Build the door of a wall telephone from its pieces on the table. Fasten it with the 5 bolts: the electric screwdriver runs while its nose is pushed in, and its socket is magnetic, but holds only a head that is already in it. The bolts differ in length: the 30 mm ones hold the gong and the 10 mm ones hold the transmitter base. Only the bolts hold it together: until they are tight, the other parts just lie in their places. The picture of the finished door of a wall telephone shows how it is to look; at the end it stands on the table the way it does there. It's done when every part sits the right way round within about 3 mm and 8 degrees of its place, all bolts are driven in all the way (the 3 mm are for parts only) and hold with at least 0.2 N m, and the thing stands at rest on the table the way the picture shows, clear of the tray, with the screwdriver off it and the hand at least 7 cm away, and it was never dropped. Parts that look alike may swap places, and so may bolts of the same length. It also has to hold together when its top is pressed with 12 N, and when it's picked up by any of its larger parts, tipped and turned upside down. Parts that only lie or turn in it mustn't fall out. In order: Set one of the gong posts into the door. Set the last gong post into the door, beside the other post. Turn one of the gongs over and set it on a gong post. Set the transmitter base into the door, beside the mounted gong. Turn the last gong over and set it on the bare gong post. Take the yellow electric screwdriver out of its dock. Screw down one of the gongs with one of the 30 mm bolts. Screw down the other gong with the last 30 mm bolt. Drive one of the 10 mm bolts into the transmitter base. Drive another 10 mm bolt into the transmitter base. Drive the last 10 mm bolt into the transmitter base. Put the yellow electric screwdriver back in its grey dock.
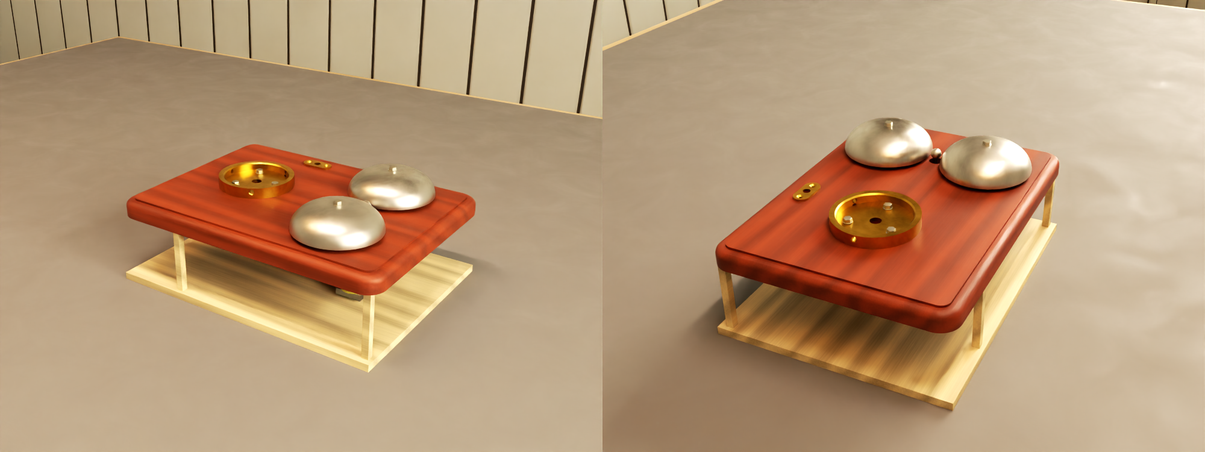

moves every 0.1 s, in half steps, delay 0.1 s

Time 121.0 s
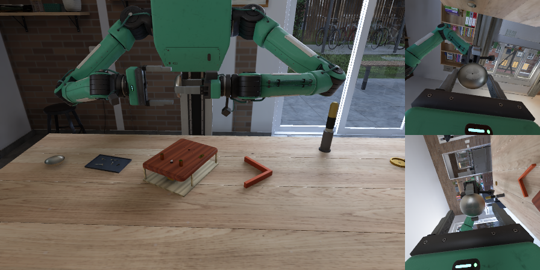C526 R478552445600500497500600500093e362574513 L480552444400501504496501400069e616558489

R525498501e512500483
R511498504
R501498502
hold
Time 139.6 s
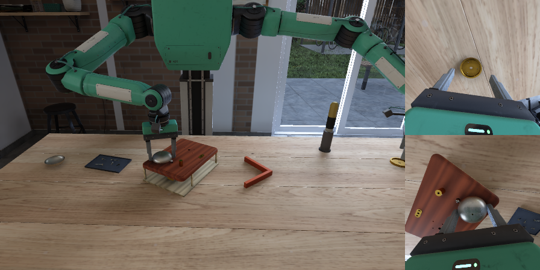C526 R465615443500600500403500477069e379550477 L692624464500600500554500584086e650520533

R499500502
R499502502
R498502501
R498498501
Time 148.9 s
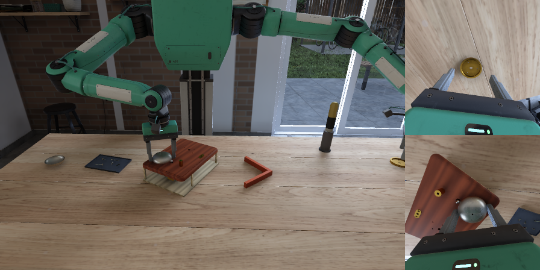C526 R465616443500600500403500477069e379550477 L692624464500600500554500584086e650520533

L498516499
L496528499
L497530497
L498526499
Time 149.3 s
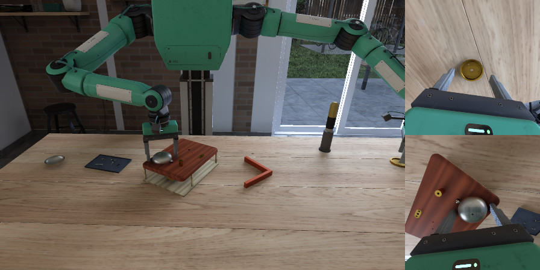C526 R465615443500600500403500477083e379550477 L691629464500600500554500584086e650522531

L498524501
L499518502
L499508502
hold
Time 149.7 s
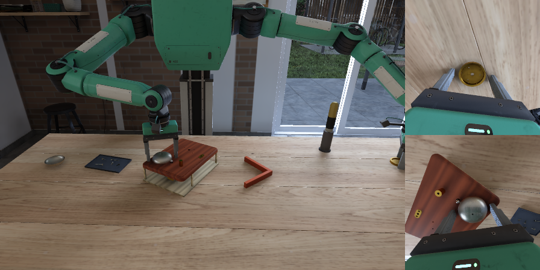C526 R465615443500600500403500477083e379550477 L691634464500600500554500584086e648526528

L497496503500500500460
L497496503500500500460
L498496501500500500460
L499498502500500500490
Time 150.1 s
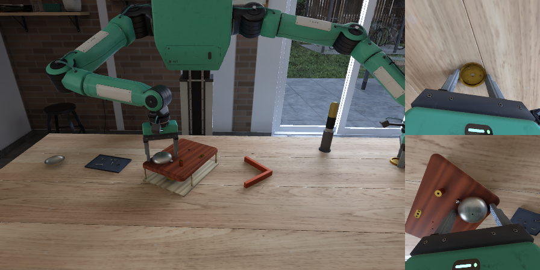C526 R465615443500600500403500477083e379550477 L691634464500600500554500584062e648526528

L499496502500500500490
L499496502499500498490
hold
L498498501500500500500
hold
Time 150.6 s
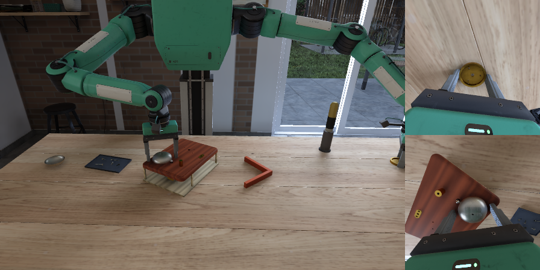C526 R465615443500600500403500477083e379550477 L691634464501600500554499584062e648526528

hold
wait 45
R498496501 L498492501
R498482501 L496474501
R497466503 L494450500
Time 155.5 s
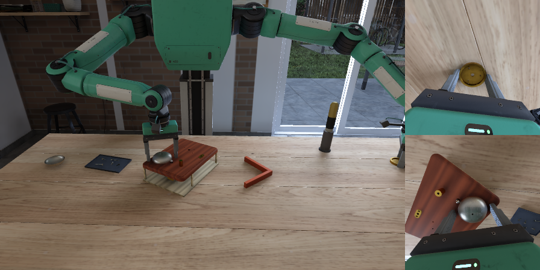C526 R465615443500600500403500477083e379550477 L691634464500600500554499584062e648526528

R488450507500504500500 L477436499500492500500
R474444509498510499504 L461436498500484500500
R450460512498518499500 L441452495500476500500
R426482517500524500500 L428466490499468502500
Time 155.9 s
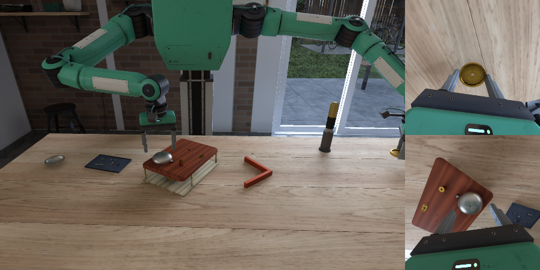C526 R462606444500600499402500480087e375545477 L687622463501600500549499587062e651518534

R416496516501528498500 L419476490499464502500
R416502514501528498500 L417478491500462500500
R418504517502528501500 L417480491500462500500
R419504517500528500500 L417480491500464500500
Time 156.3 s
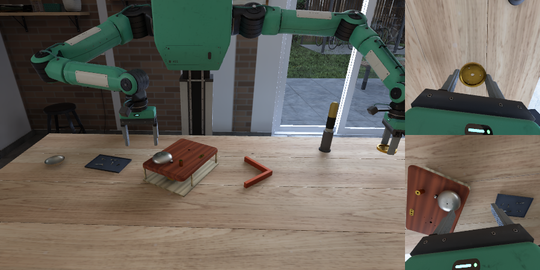C526 R445604447501600499400501500087e361543488 L670617461501600500524499597062e651514539

R419506519500528500500 L418478488499464502500
R414508520500528500500 L417478485499464502500
R413510517500528500500 L416480487500464500500
R415512518500530500504 L417480489500464500500
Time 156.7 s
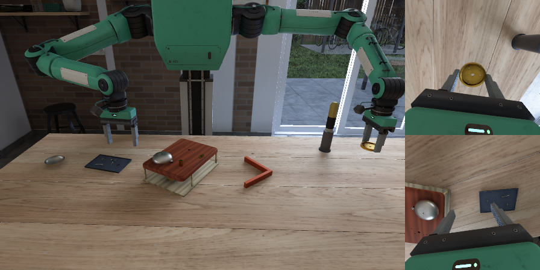C526 R427605451500600499402501522087e349540501 L652613458501600500497500600062e652513540

R418512517499528502500 L417482491500462500500
R419512519499528502500 L416484493500462500500
R419512517500528500500 L418486496501464502500
R417512519500528500500 L420486496499464502500
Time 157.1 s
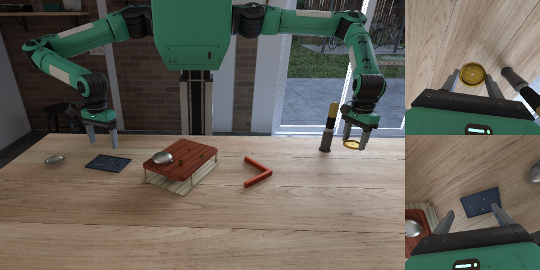C526 R407608455500600499411500545091e338534518 L631609456501600501465500594062e651515537

R418512517500528500500 L416490500500464500500
R419510517500528500500 L413492503500464500500e494512471
R418508517500528500500 L415494503500464500500
R418508517500528500500 L415494503500464500500
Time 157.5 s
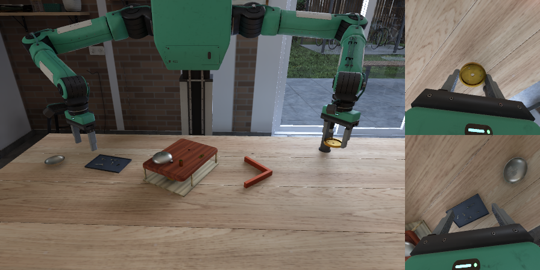C526 R389611459500600500423500564091e332528530 L613607456501600501441500581062e650517532

R419510517500528500500 L413494505499464502500
R418510515499528502500 L413492505499462502500
R418510517500528500500 L415494503502462501500e487522454
R420512515500528500504 L416494501502464501500
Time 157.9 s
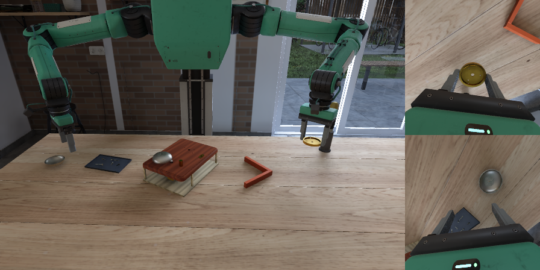C526 R373613462500600500436500577091e330524537 L596606456501600501423500564062e649521526

R429520514500526500500 L418494502500464500500
R442526512500522500500 L419496505500464500500
R465530510499512502497 L419494505499464502500
R486530506499504502500 L419494505499464502500
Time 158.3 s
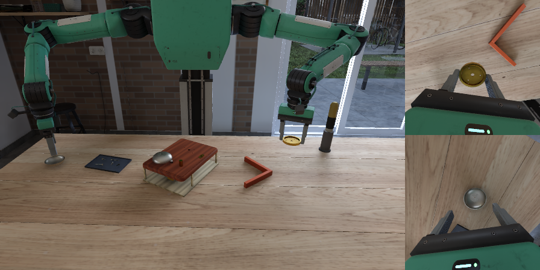C526 R357618464500600500453500588095e329521543 L578606457501600502408501540062e644527516

R498518501 L418494502500464500500e468528442
L414494501500464500500
L414494501500464500500
L413496503500464500500
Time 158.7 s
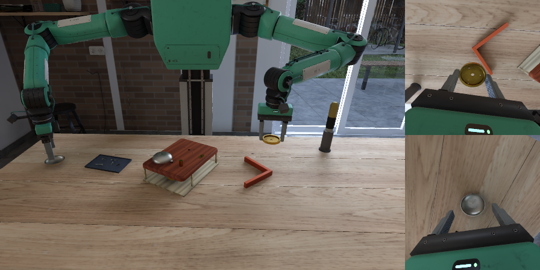C526 R355622465499600500454500589092e329522542 L557605457501600502400501510062e635536501

R501498502 L413496503499464502500
L413496505499462502500e445534441
L415494505500462500500
L415494503500464500500
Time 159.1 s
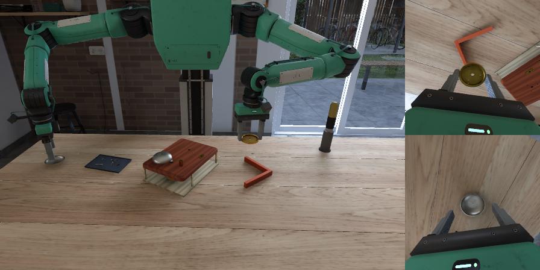C526 R355622465499600500454500589092e329523542 L537604457501600501402501481062e622544488

L415494503499464502500
L417496504499464502500
L417496504500464500500
L418496502500464500500e421528457
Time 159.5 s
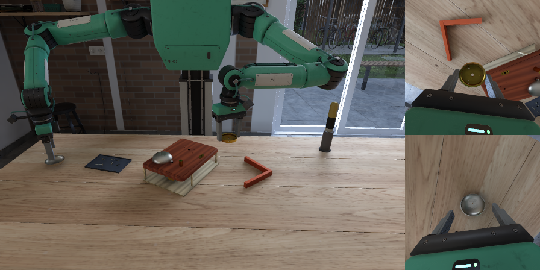C526 R355622465499600500454500589092e329523542 L521603458500600502409501458062e611551480

L416496501498464501500
L416496501498464501500
L417498504500464500500
L421506505500466500500e419524477
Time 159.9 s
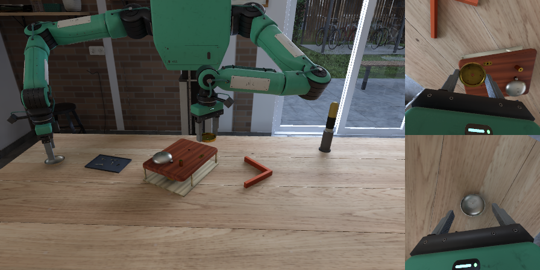C526 R355622465499600500454500589092e329523543 L502603458500600501424501435062e593557472

L438522506499474502500
L460536507499482502500
L484542505499490502500
L498540501
